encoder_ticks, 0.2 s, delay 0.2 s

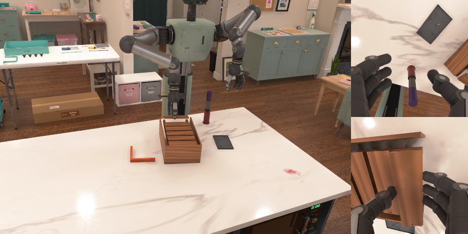R joints 95 55 -111 117 -69 -18 -16, 502 -284 898, 23 -4 -97, -94 24 -23, 39, tips 0 -29 145, 23 28 146, 0 28 147, -23 28 146. L joints 126 9 -128 88 -59 36 -87, 572 60 1067, 0 0 -100, 27 -96 1, 58, tips 0 39 145, 23 -37 146, 0 -37 146, -23 -37 146. Torso joints 759. Base. Camera 1991 -935 1729, -81 36 -46, 38 92 5
3133,2674,787,3380,1259,1847,1868,39,0,-29,145,23,28,146,0,28,147,-23,28,146,3478,2149,596,3054,1373,2455,1061,58,0,39,145,23,-37,146,0,-37,146,-23,-37,146,759,0,0,2048

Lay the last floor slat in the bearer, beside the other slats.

3118,2674,785,3360,1277,1852,1843,24,0,-19,143,23,22,145,0,22,145,-23,22,145,3479,2150,596,3055,1373,2454,1062,59,0,40,145,23,-37,146,0,-37,146,-23,-37,147,759,0,0,2048
